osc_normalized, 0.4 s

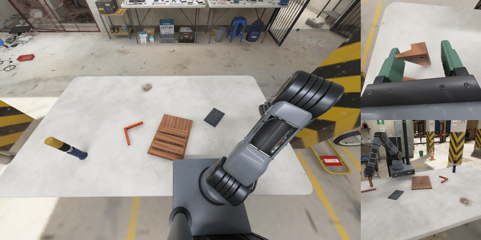R 229 -339 145, -76 -25 -59, -31 95 0, 64. Base. Camera 10 164 733, 55 -2 -83, -3 -100 0

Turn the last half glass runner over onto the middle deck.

[0.033, 0.010, -0.148, -0.127, 0.416, -0.002, 0.04, 0.000, 0.000, 0.000]
